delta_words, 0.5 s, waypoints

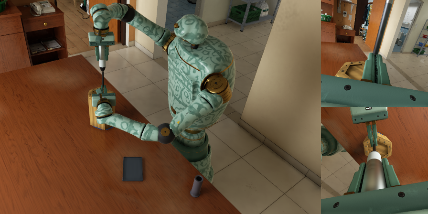R -215 687 1213, 0 100 -1, -97 0 -26, 31. L -213 857 1205, -17 -3 98, 99 -1 17, 3. Base. Camera 1133, 6 62 78, 100 -9 0

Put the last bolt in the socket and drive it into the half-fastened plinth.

R down 5 tipaway 0 close 31 L down 4 tipnear 2 open 3
